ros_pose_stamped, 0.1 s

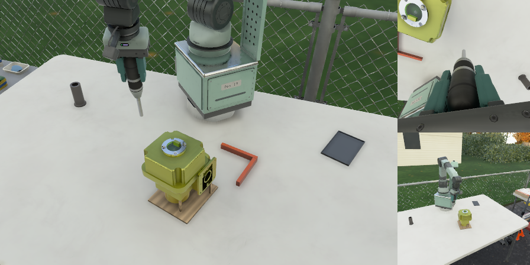R 347 246 364, -7 -16 -98, 90 -43 0, 36. Camera 514 995 810, -32 -69 -65, -91 42 0
pose: {position: {x: 0.3474, y: 0.2456, z: 0.3645}, orientation: {x: 0.842, y: 0.532, z: -0.073, w: 0.046}}
gripper: {position: 0.0358}

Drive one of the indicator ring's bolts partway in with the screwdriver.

pose: {position: {x: 0.3380, y: 0.2837, z: 0.3718}, orientation: {x: 0.799, y: 0.599, z: -0.045, w: 0.032}}
gripper: {position: 0.0010}
